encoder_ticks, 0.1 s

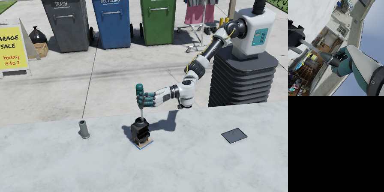R joints 32 53 57 -40 -64 -7, 378 -820 1056, -59 -81 -3, 81 -59 -2, 30, tips 15 29 123, 21 73 125, 4 74 125, -13 73 122, -28 72 109. Torso joints 288. Base. Camera 1325 -998 1750, -80 16 -58, 24 97 -6
2416,2648,2695,1589,1325,1970,30,15,29,123,21,73,125,4,74,125,-13,73,122,-28,72,109,288,0,0,2048

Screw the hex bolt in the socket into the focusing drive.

2414,2645,2692,1590,1325,1971,15,19,57,112,20,53,119,4,68,124,-12,69,121,-28,72,109,288,0,0,2048
